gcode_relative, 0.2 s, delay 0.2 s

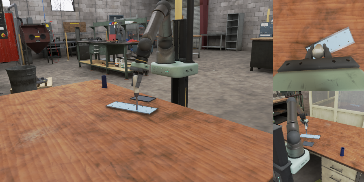R 609 344 918, 34 0 -94, 0 -100 0, 30. Base. Camera 1337 1317 1209, -58 -77 -26, -79 61 -3

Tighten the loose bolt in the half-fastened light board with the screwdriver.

G91 G1 X-0.5 Y0.3 Z3.9 A0.0 B0.0 C1.5 S0.0
